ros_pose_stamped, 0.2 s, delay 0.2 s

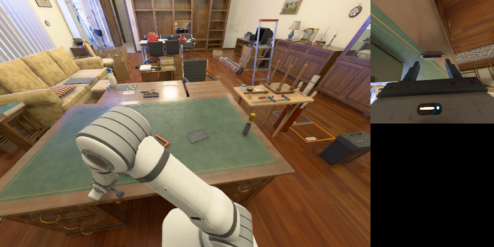R 313 543 41, 25 54 -80, -93 38 -4, 66. Base. Camera 7 140 709, 74 -9 -66, -12 -99 0
pose: {position: {x: 0.3128, y: 0.5425, z: 0.0407}, orientation: {x: -0.534, y: 0.785, z: 0.161, w: 0.270}}
gripper: {position: 0.0658}
base: {forward: 0.0000, left: 0.0000, turn_left: 0.000}

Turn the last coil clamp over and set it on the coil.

pose: {position: {x: 0.3126, y: 0.5444, z: 0.0465}, orientation: {x: -0.678, y: 0.695, z: 0.086, w: 0.225}}
gripper: {position: 0.0598}
base: {forward: 0.0002, left: 0.0000, turn_left: 0.000}
